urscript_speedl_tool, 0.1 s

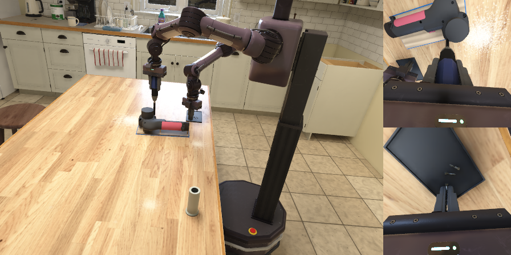R 58 710 1406, 0 100 0, 81 0 -59, 2. L -146 504 1313, 2 100 8, -96 0 29, 32. Base. Camera 725, 4 48 87, 100 -9 0

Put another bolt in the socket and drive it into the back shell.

speedl(in_tool([0.000, 0.000, 0.000, 0.00, 0.00, 0.00]), a=5) # right
rq_move(255) # right
speedl(in_tool([-0.001, 0.005, 0.025, 0.00, 0.00, 0.00]), a=5) # left
rq_move(255) # left
set_base([0.000, 0.000, 0.00])
